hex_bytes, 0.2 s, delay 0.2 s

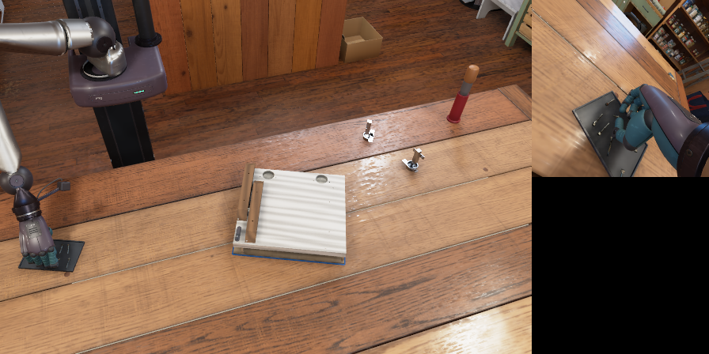R -555 1077 680, 2 100 -5, 42 -5 -91, 3, tips 18 34 106, 18 60 108, 6 44 74, -10 40 66, -22 39 60. Base. Camera 1087, 1 74 68, 100 -1 0

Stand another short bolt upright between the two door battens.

8027FC8398028027EFF72800800800800800800800800800800800800800800800800800800
